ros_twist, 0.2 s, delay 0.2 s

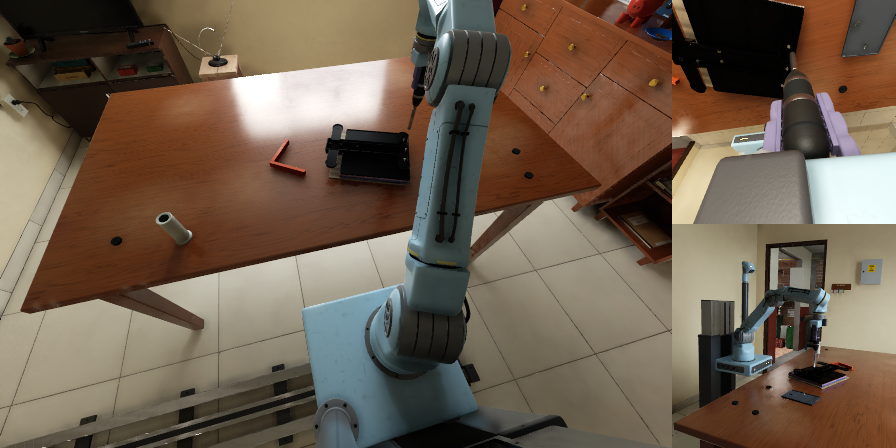R 652 -228 249, -1 0 -100, 0 -100 0, 32. Base. Camera 8 168 636, 52 -13 -84, -24 -97 0

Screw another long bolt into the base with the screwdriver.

twist: {linear: {x: 0.001, y: 0.002, z: -0.044}, angular: {x: 0.00, y: 0.00, z: 0.00}}
gripper: {position: 0.000}
cmd_vel: {linear: {x: 0.000, y: 0.000}, angular: {z: 0.00}}
